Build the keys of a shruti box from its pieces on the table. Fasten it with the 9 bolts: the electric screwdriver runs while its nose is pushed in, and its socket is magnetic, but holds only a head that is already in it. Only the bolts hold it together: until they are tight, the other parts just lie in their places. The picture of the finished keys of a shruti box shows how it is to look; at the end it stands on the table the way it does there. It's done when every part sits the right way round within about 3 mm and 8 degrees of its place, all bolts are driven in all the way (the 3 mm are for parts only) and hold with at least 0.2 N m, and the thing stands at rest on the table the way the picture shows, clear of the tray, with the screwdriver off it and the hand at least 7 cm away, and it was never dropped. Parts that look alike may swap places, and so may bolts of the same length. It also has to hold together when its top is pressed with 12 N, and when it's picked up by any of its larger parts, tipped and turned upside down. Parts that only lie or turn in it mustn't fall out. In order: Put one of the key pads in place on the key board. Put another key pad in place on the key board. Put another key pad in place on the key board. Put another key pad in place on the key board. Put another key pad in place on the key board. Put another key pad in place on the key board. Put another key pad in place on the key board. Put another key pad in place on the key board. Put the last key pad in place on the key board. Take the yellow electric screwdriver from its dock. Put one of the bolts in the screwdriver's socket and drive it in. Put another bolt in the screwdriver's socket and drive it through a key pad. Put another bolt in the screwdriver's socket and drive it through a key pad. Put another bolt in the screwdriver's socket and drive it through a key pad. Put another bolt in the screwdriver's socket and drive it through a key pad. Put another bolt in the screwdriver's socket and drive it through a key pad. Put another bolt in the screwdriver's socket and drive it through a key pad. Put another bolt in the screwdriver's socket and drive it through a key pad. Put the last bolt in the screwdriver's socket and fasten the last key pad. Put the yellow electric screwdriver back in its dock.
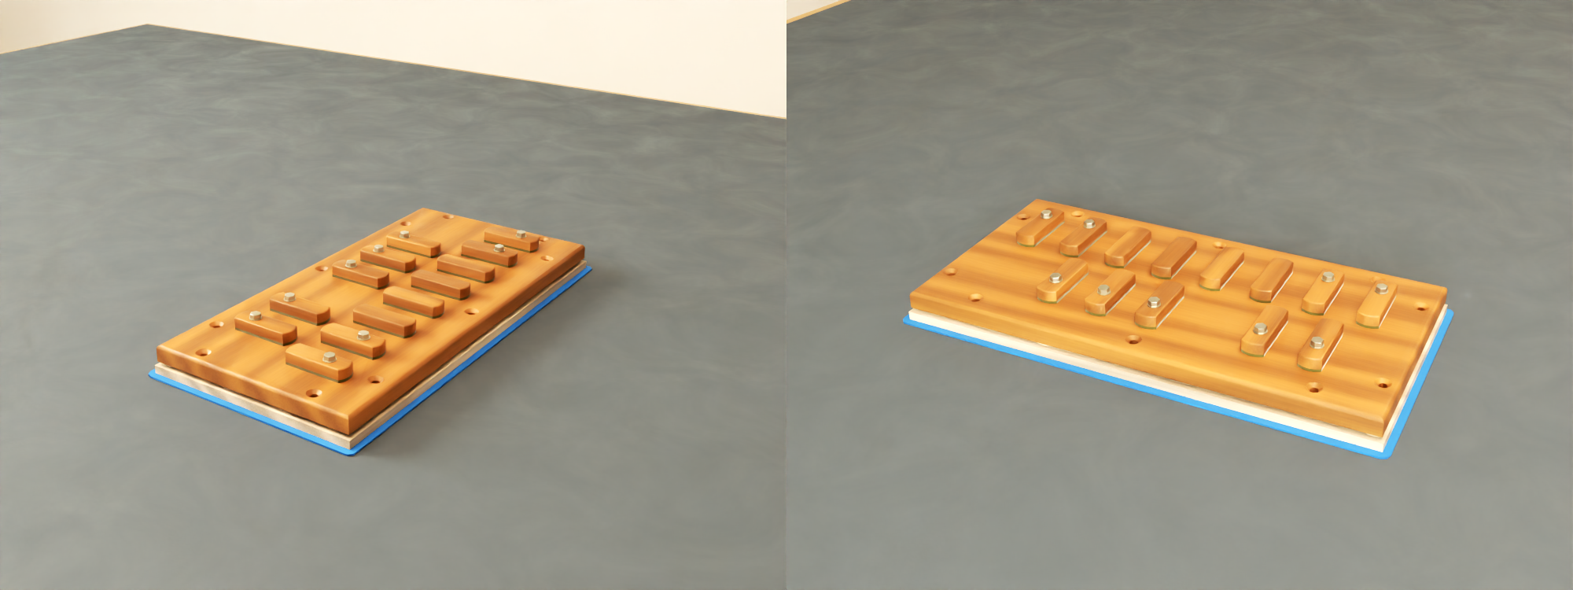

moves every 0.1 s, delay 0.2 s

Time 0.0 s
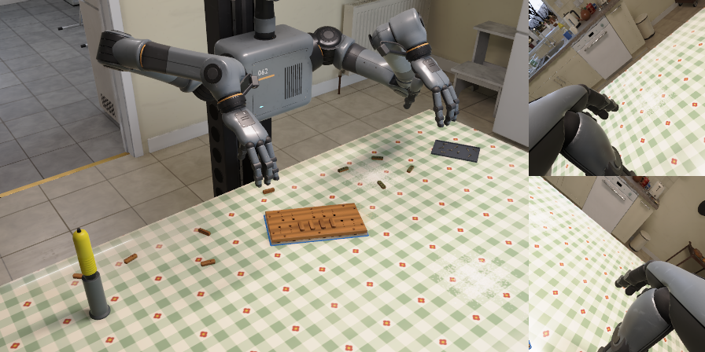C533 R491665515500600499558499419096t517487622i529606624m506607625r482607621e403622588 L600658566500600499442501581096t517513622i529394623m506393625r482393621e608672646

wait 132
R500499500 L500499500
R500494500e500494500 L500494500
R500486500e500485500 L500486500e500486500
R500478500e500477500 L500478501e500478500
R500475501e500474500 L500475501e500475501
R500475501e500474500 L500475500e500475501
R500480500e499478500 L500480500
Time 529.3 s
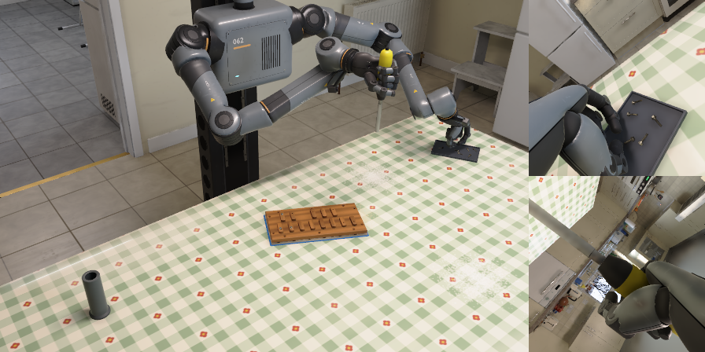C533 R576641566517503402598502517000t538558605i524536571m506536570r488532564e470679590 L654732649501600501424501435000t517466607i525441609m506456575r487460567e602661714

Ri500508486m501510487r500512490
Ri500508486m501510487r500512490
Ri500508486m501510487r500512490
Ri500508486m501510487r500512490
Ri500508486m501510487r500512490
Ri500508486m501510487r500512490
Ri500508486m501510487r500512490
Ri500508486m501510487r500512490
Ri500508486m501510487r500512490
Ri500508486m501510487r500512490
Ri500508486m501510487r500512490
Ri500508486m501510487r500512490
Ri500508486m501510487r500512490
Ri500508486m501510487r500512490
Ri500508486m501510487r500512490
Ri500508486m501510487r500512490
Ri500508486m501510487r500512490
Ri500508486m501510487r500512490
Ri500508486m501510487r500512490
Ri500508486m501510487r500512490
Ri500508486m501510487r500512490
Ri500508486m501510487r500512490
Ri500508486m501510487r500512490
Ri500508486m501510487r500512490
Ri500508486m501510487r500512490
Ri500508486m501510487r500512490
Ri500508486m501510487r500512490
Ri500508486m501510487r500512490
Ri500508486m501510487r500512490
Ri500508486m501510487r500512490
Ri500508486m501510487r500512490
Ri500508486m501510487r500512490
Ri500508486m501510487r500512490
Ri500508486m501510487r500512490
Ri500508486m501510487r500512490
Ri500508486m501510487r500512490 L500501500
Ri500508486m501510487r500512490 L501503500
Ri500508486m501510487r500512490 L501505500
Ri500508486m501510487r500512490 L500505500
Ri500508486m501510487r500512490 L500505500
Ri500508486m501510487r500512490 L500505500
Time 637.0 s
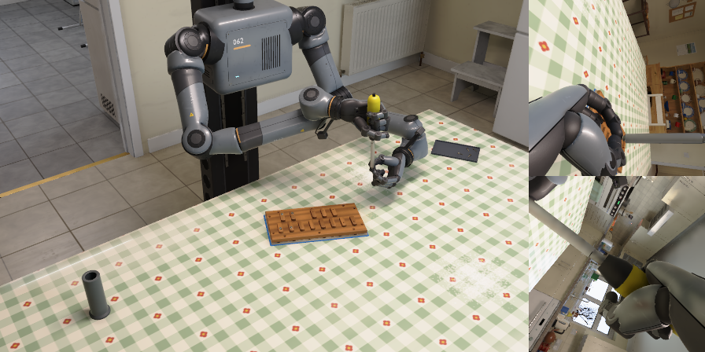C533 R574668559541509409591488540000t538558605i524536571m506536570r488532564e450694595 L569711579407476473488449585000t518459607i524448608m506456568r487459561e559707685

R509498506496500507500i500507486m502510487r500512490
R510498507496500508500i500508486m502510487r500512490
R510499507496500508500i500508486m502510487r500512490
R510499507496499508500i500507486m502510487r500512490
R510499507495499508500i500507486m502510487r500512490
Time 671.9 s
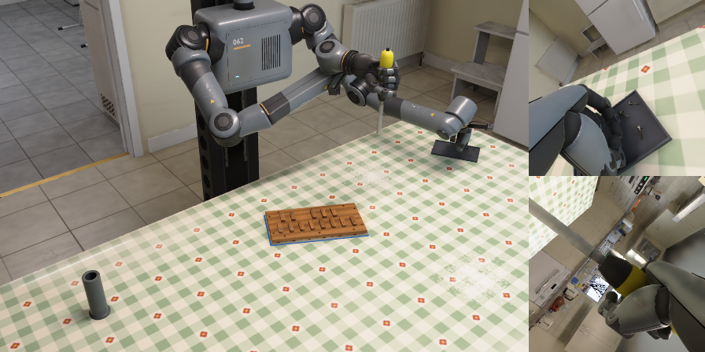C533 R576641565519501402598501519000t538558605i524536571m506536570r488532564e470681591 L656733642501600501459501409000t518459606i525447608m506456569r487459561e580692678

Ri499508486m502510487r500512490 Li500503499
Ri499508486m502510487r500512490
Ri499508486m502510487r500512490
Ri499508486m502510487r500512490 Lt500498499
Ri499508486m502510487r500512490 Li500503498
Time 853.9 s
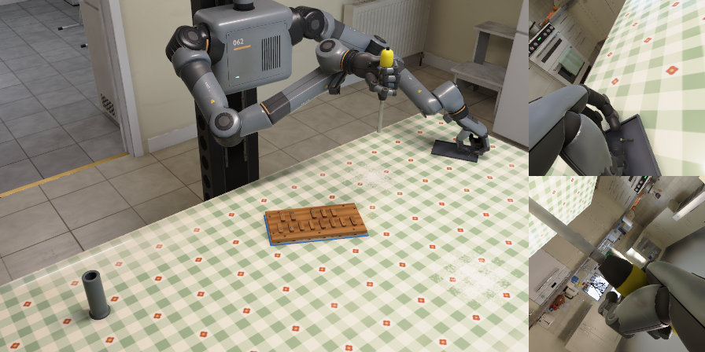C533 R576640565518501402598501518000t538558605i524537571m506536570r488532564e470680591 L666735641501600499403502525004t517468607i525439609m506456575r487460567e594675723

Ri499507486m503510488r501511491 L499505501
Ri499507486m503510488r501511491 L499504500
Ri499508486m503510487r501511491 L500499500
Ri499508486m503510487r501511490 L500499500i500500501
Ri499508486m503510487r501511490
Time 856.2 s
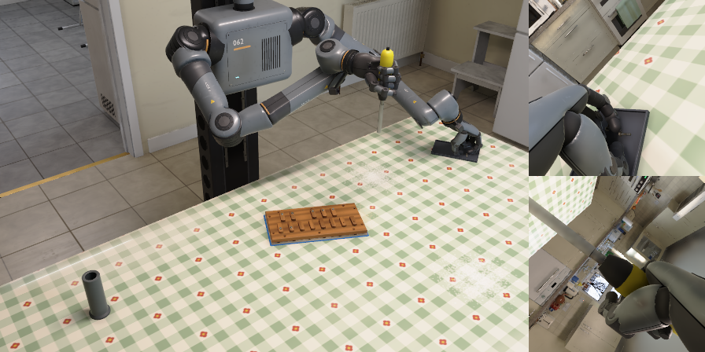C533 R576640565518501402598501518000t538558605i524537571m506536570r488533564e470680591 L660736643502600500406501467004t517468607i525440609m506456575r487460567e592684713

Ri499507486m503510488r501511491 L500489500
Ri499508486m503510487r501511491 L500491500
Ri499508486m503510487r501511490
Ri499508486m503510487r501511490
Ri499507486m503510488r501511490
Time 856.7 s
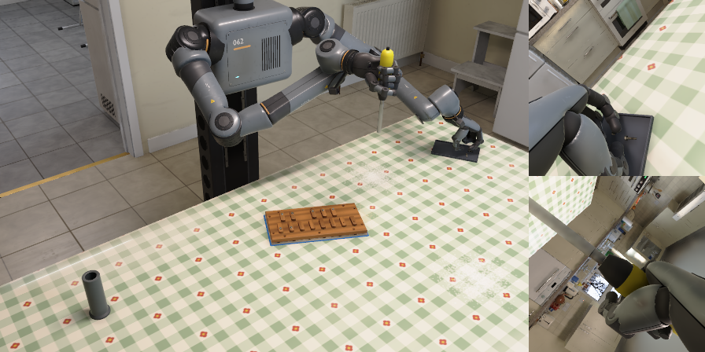C533 R576640565518501402598501518000t538558605i524537571m506536570r488533564e470680591 L661732643502600500406501467004t517468607i525440609m506456575r487460567e593682713

Ri499508486m503510488r501511491
Ri499508486m503510488r501511491
Ri499508486m503510488r501511491
Ri499508486m503510488r501511491
Ri499508486m503510488r501511491
Ri499508486m503510488r501511491
Ri499507486m503510488r501511491
Ri499507486m503510487r501511490
Ri499508486m503510487r501511490
Ri499508486m503510487r501511490
Ri499508486m503510488r501511491
Ri499508486m503510488r501511491
Ri499508486m503510488r501511491
Ri499508486m503510488r501511491
Ri499508486m503510488r501511491
Ri499508486m503510488r501511491
Ri499507486m503510488r501511491
Ri499507486m503510488r501511491
Ri499508486m503510487r501511490
Ri499508486m503510487r501511490
Ri499508486m503510487r501511490
Ri499508486m503510488r501511491
Ri499508486m503510488r501511491
Ri499508486m503510488r501511491
Ri499508486m503510488r501511491
Ri499508486m503510488r501511491
Ri499508486m503510488r501511491 Li500499500
Ri499507486m503510488r501511491 L499496501500504500500t500502500i500497500
Ri499507486m503510488r501511491 L499491501500510500500t501500500i500499500
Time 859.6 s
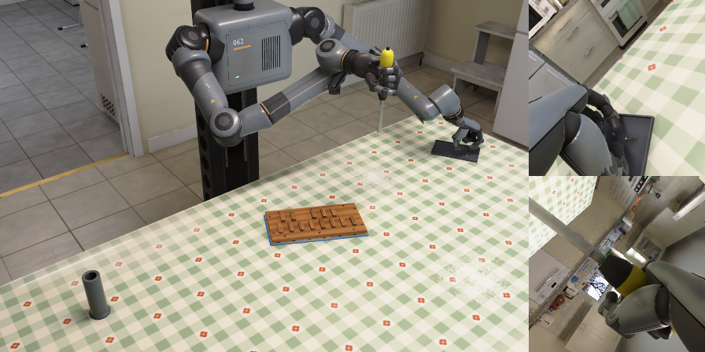C533 R576640565518501402598501518000t538558605i524537571m506536570r488533564e470680591 L661732643502600500405501467004t517468607i525440609m506456575r487460567e593682713

Ri499508486m503510487r501511490 L500495501500513500500t500504500i500496500
Ri499508486m503510487r501511490 L500506502500513500500
Ri499508486m503510487r501511490 L499509501500510500500
Ri499508486m503510488r501511491 L499505500
Ri499508486m503510488r501511491
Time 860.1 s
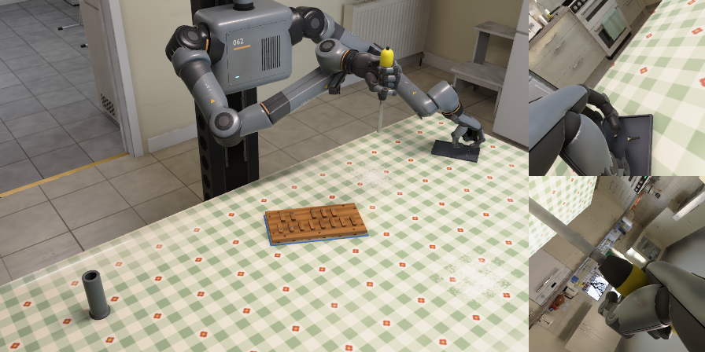C533 R576640565518501402598501518000t538558605i524537571m506536570r488532563e470680591 L661732643501600500401501485009t517472607i526435609m506456575r487460567e593680719

Ri499508486m503510488r501511491 L500500500
Ri499508486m503510488r501511491
Ri499508486m503510488r501511491
Ri499508486m503510488r501511491
Ri499507486m503510488r501511491
Ri499507486m503510488r501511491
Ri499508486m503510487r501511490
Ri499508486m503510487r501511490
Ri499508486m503510487r501511490
Ri499508486m503510488r501511491
Ri499508486m503510488r501511491
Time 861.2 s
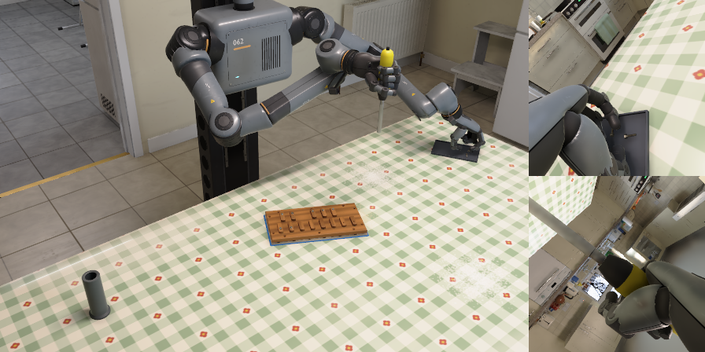C533 R576640565518501402598501518000t538558605i524537571m506536570r488532563e470680591 L661733643501600500401501487010t517472607i526435609m506456575r487460567e592680719

Ri499508486m503510488r501511491
Ri499508486m503510488r501511491
Ri499508486m503510488r501511491
Ri499508486m503510488r501511491
Ri499507486m503510488r501511491
Ri499507486m503510488r501511491
Ri499508486m503510487r501511490
Ri499508486m503510487r501511490
Ri499508486m503510487r501511490
Ri499508486m503510488r501511491
Ri499508486m503510488r501511491
Ri499508486m503510488r501511491 Li500501500
Ri499508486m503510488r501511491 L501501496t500495500i499505500
Ri499508486m503510488r501511491 L503505491
Ri499508486m503510488r501511491 L503505490i499505500
Ri499507486m503510488r501511491
Ri499507486m503510488r501511491 Li500502500
Ri499508486m503510487r501511490 Lt500499500
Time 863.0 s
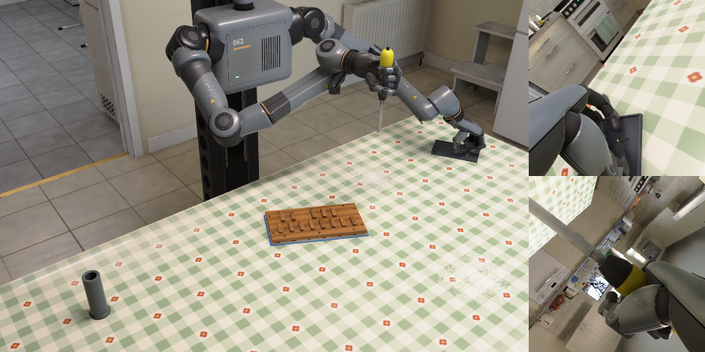C533 R576640565518501402598501518000t538558605i524537571m506536570r488533564e470680591 L662734640501600500401501488003t517468607i525440609m506456575r487460567e593681715

Ri499508486m503510487r501511490 Lt501500500i500503499
Ri499508486m503510487r501511490 L500500500t501495498i500506497m500500497r500500498
Ri499508486m503510488r501511491 L500501500t500499500i500500499m500500499r500499500
Ri499508486m503510488r501511491 L500502500i500498501m500500501r500500501
Ri499508486m503510488r501511491 L500504501m500500502r500500501
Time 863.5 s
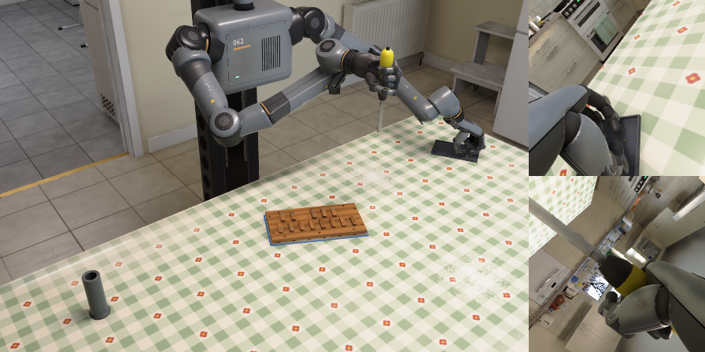C533 R576640565518501402598501518000t538558605i524537571m506536570r488532563e470680591 L662734640501600500401501487000t518465607i525445608m506456574r487460566e593681715

Ri499508486m503510488r501511491 L500505501m500500501
Ri499508486m503510488r501511491 L500505501
Ri499508486m503510488r501511491 L499505500
Ri499507486m503510488r501511491 L499505500
Ri499507486m503510488r501511491 L500499500
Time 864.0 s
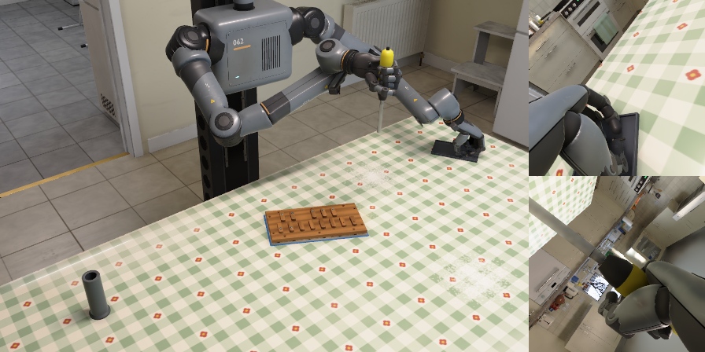C533 R576640565518501402598501518000t538558605i524537571m506536570r488533564e470680591 L662737640501600500401501487000t517466607i525442609m506456575r487460567e592682715

Ri499508486m503510487r501511490 L499499500
Ri499508486m503510487r501511490
Ri499508486m503510487r501511490
Ri499508486m503510488r501511491
Ri499508486m503510488r501511491
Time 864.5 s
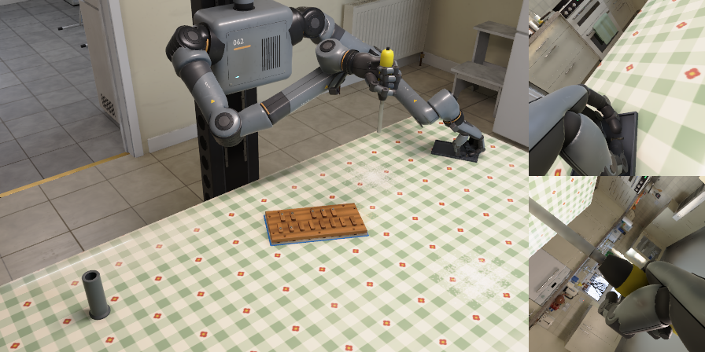C533 R576640565518501402598501518000t538558605i524537571m506536570r488532563e470680591 L662737640501600500401501487000t517466607i525442609m506456575r487460567e592682715

Ri499508486m503510488r501511491
Ri499508486m503510488r501511491
Ri499508486m503510488r501511491
Ri499508486m503510488r501511491
Ri499507486m503510488r501511491
Ri499507486m503510488r501511491
Ri499508486m503510487r501511490
Ri499508486m503510487r501511490
Ri499508486m503510487r501511490
Ri499508486m503510488r501511491
Ri499508486m503510488r501511491
Ri499508486m503510488r501511491
Ri499508486m503510488r501511491 L500501500
Ri499508486m503510488r501511491 L500502500t500499500i500501500
Ri499508486m503510488r501511491 L500503500i500502499
Ri499508486m503510488r501511491 Lt501495498i500504498m500500498r500500498
Ri499507486m503510488r501511491 Lt501493497i500506496m500500497r500500497
Ri499507486m503510487r501511490 Lt501493497i500506497
Ri499508486m503510487r501511490 Lm500500497r500500497
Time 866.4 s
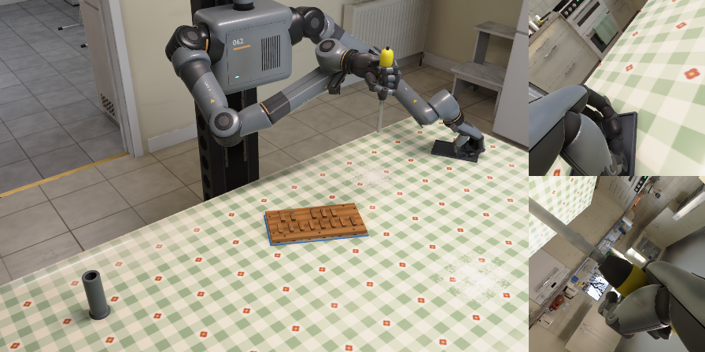C533 R576640565518501402598501518000t538558605i524537571m506536570r488533564e470680591 L662737640502600499401502488000t518463606i525445607m506456574r487460566e592682715

Ri499508486m503510487r501511490 Lt500498500i500503500m500500497r500500497
Ri499508486m503510488r501511491 Lt500501502i500500501m500500497
Ri499508486m503510488r501511491 Lt500500501i500501500m500500497r500500497
Ri499508486m503510488r501511491 Lr500499498
Ri499508486m503510488r501511491 Lt501499500i500502500r500499499
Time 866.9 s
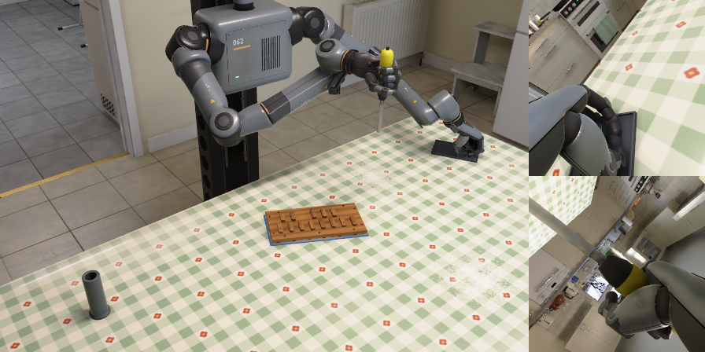C533 R576640565518501402598501518000t538558605i524537571m506536570r488532563e470680591 L662738640502600500401502487000t517460606i525447607m506456569r487460562e592682715

Ri499508486m503510488r501511491 L499500501
Ri499508486m503510488r501511491 L499498501m500500501r500500501
Ri499508486m503510488r501511491 L500496500t500498500
Ri499507486m503510488r501511491 L500494500i500502499
Ri499507486m503510487r501511490 L500491499
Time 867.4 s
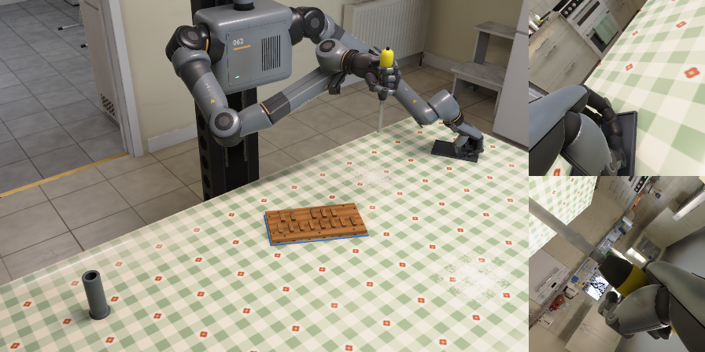C533 R576640565518501402598501518000t538558605i524537571m506536570r488533564e470680591 L662737640501600500401501487000t518460606i524448608m506456568r487459560e592682715

Ri499508486m503510487r501511490 L499489500
Ri499508486m503510487r501511490 L500488500i500503498
Ri499508486m503510488r501511491 L500489501
Ri499508486m503510488r501511491 L500491500
Ri499508486m503510488r501511491
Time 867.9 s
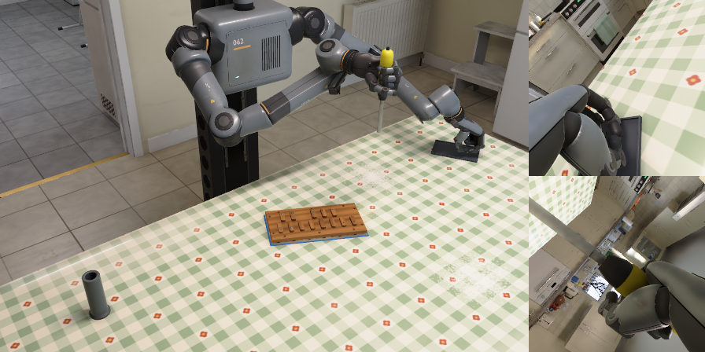C533 R576640565518501402598501518000t538558605i524537571m506536570r488532563e470680591 L662732640501600500401501487000t517460606i524448608m506456569r487459561e593681716

Ri499508486m503510488r501511491
Ri499508486m503510488r501511491
Ri499508486m503510488r501511491
Ri499508486m503510488r501511491
Ri499507486m503510487r501511491 L499499500
Ri499507486m503510487r501511490
Ri499508486m503510487r501511490
Ri499508486m503510488r501511490
Ri499508486m503510488r501511491
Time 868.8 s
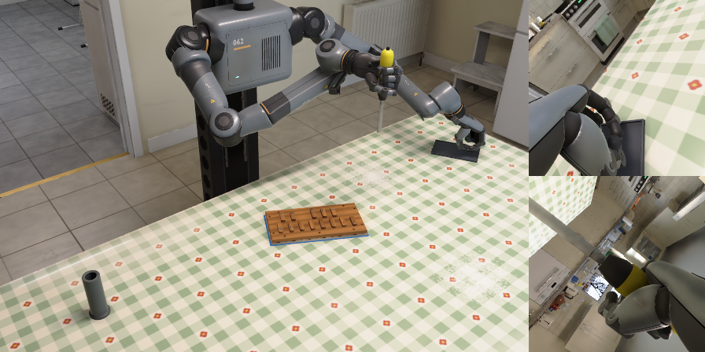C533 R576640565518501402598501518000t538558605i524537571m506536570r488532564e470680591 L662731640501600500401501487000t517459606i524448608m506456569r487459561e593681716

Ri499508486m503510488r501511491
Ri499508486m503510488r501511491 Lt501498500
Ri499508486m503510488r501511491
Ri499508486m503510488r501511491
Ri499508486m503510488r501511491
Ri499508486m503510488r501511491
Ri499507486m503510487r501511491
Ri499507486m503510487r501511490
Ri499508486m503510487r501511490
Ri499508486m503510488r501511490
Ri499508486m503510488r501511491
Ri499508486m503510488r501511491
Ri499508486m503510488r501511491
Ri499508486m503510488r501511491
Ri499508486m503510488r501511491
Ri499508486m503510488r501511491
Ri499508486m503510487r501511491
Ri499507486m503510487r501511491
Ri499507486m503510487r501511491
Ri499508486m503510488r501511490
Ri499508486m503510488r501511490
Ri499508486m503510488r501511490 L499498501
Ri499508486m503510488r501511491 L497489503500498500500
Ri499508486m503510488r501511491 L492479506500496500500
Ri499508486m503510487r501511491 L482477515500488500500
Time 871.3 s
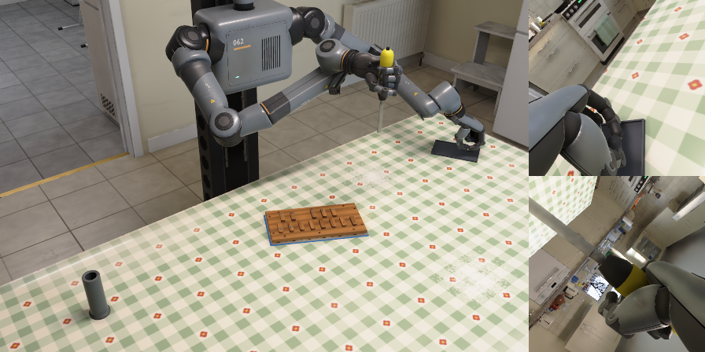C533 R576640565518501402598501518000t538558605i524537571m506536570r488532563e470680591 L661729641501600500401501486000t518459607i524448608m506456569r487459561e593680716

Ri499508486m503510487r501511491 L473484524500479500500i500504497
Ri499508486m503510487r501511491 L469499527500475500500e491509511
Ri499508486m503510488r501511491 L469514526500476501500t501499500
Ri499508486m503510488r501511491 L479527518501484501500
Ri499508486m503510488r501511491 L490533509501493501500
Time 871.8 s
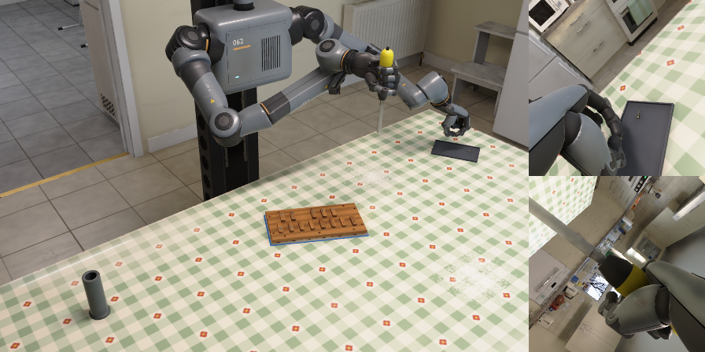C533 R576640565518501402598501518000t538558605i524537571m506536570r488533564e470680591 L648725651502600499411501454000t518459607i524448608m506456569r487459561e589683722

Ri499507486m503510487r501511490 L496528504
Ri499507486m503510487r501511490 L498518501i500503498
Ri499508486m503510487r501511490 L499508500i500501499
Ri499508486m503510488r501511491 Lt500501500i500499500
Ri499508486m503510488r501511491
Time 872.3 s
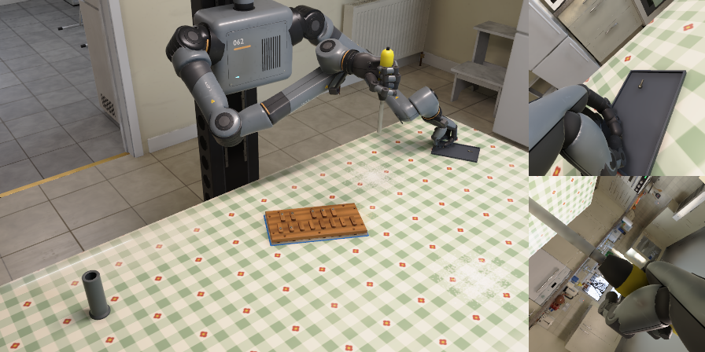C533 R576640565518501402598501518000t538558605i524537571m506536570r488532563e470680591 L645737654501600500414501448000t518459607i524448608m506456569r487459561e586688723

Ri499508486m503510488r501511491 Lt500503500i500498500
Ri499508486m503510488r501511491 Lt500503500i500497500
Ri499508486m503510488r501511491 Lt500506500i501494500m500500501r500500501
Ri499508486m503510488r501511491 Lm500500503r500501503
Ri499508486m503510488r501511491 Lt500504501m500500504r500501504
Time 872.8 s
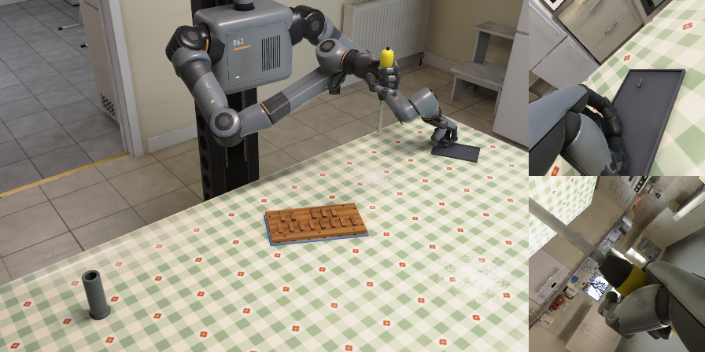C533 R576640565518501402598501518000t538558605i524537571m506536570r488533564e470680591 L645737654501600500414501448000t518463607i525444608m506456569r487459561e586688723

Ri499508486m503510488r501511491 Li500498501m500500504r500501504
Ri499508486m503510487r501511491 Lm500500503r500500503
Ri499508486m503510487r501511490 L500497501t500501500
Ri499508486m503510487r501511490 L499494501m500500501
Ri499508486m503510488r501511490 L499491500
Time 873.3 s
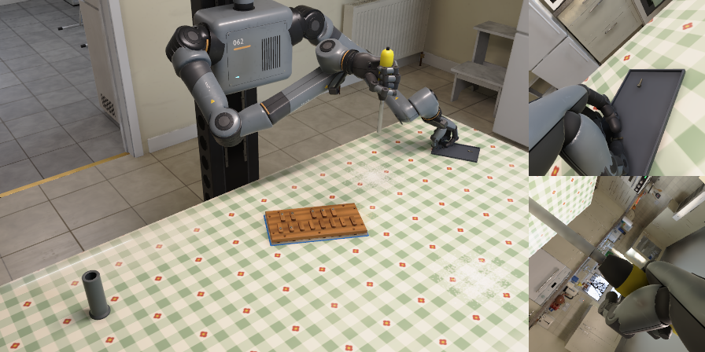C533 R576640565518501402598501518000t538558605i524537571m506536570r488533564e470680591 L645737654501600500414501448002t517467608i525440609m506456574r487460566e586688723

Ri499508486m503510488r501511491 L499489500
Ri499508486m503510488r501511491 L499492500
Ri499508486m503510488r501511491 Le502496501
Ri499508486m503510488r501511491
Ri499508486m503510488r501511491
